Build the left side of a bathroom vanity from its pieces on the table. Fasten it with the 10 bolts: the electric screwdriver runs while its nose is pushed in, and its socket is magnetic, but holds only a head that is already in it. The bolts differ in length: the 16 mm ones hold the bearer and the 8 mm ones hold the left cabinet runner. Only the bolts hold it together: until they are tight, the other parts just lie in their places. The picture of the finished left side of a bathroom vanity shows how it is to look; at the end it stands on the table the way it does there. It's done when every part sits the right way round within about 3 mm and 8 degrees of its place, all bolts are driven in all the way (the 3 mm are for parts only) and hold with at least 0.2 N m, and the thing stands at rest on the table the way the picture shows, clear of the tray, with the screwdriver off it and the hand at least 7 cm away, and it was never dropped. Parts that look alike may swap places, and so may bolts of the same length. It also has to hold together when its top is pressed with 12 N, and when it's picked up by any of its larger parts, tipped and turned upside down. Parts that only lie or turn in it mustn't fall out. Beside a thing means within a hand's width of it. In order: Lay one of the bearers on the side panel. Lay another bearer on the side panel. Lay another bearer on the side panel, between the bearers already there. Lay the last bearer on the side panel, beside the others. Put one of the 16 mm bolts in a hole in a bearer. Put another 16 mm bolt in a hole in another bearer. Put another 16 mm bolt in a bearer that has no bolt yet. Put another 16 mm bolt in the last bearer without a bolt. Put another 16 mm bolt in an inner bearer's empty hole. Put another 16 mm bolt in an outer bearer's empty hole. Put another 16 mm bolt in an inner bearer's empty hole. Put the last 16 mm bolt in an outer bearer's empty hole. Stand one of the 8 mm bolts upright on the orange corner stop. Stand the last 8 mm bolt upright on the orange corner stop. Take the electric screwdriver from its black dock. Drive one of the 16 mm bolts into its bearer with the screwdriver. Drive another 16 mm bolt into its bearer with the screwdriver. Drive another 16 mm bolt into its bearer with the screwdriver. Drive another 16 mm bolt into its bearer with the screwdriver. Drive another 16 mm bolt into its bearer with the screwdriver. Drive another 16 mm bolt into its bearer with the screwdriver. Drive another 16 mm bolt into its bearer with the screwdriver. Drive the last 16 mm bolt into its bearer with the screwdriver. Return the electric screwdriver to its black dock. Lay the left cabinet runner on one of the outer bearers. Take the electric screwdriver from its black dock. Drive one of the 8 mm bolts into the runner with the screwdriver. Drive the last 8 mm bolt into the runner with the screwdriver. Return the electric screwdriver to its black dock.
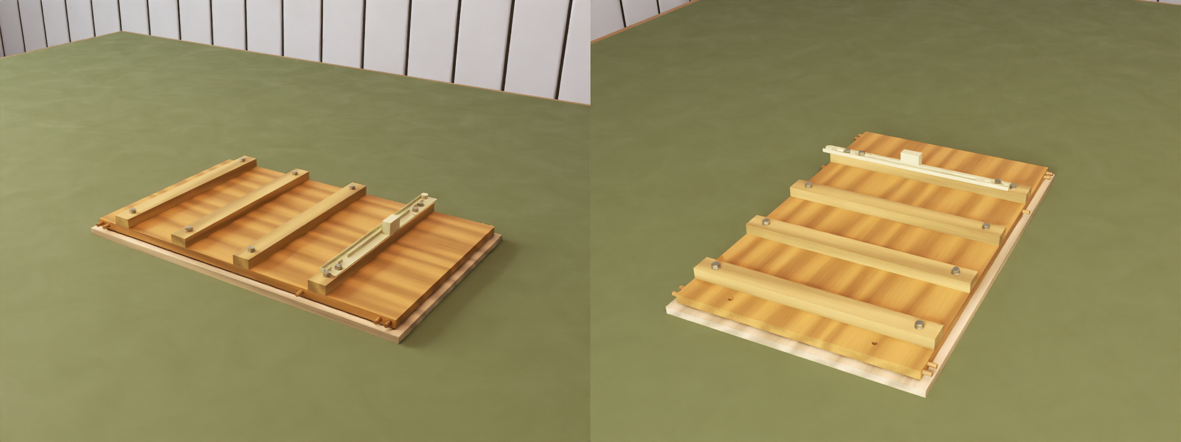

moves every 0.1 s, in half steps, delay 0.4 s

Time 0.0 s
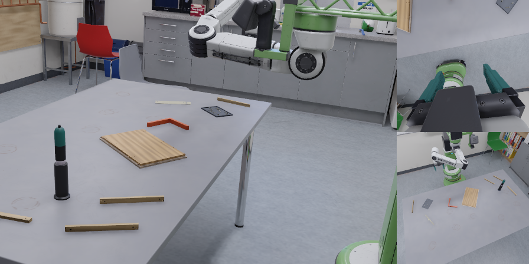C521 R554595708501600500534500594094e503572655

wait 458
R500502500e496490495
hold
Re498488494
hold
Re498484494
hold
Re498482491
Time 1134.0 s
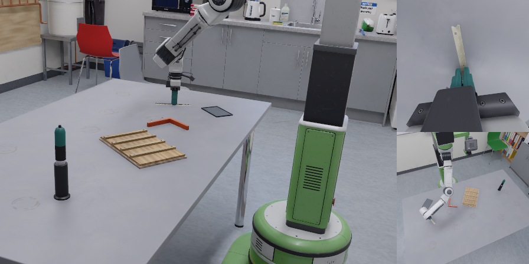C521 R476679818501600500492500600007e471598738

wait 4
R500498500
R500494500
R500488500
R500474500
R500462500
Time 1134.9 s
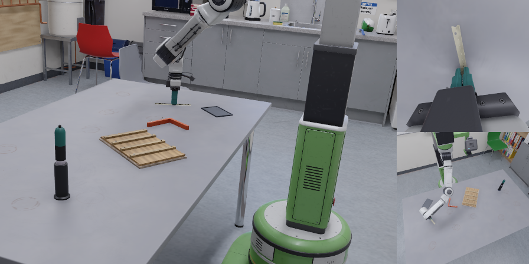C521 R476680818501600500492500600007e471598738

R499444498
R499430498
R499432498e473482494
R502444499
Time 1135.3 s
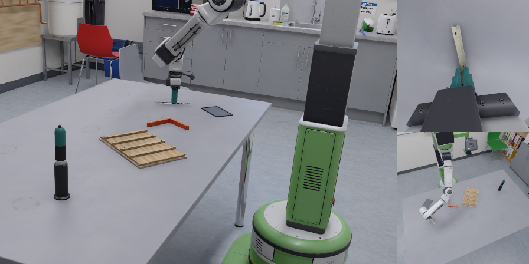C521 R476676818501600500492500600007e469597737

R500458500
R501472502
R498486501
hold
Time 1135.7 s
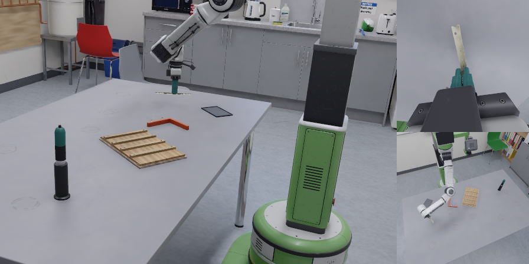C521 R476662818500600500492500600007e464594736

hold
hold
hold
hold
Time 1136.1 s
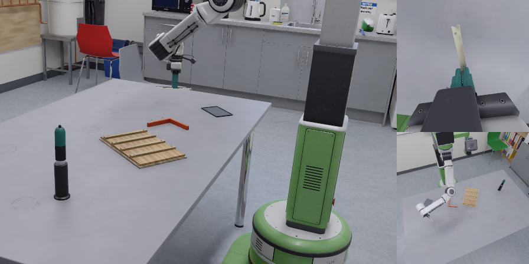C521 R476657818501600500492500600007e464593736

hold
B499502500
B496508500
R502498499 B492515500
B488521500
B485526500
B483532500
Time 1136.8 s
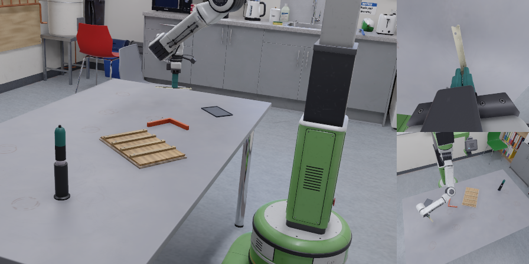C521 R476657816501600500492500600007e464593734

B481537500
B478541500
B476544500
B475546500
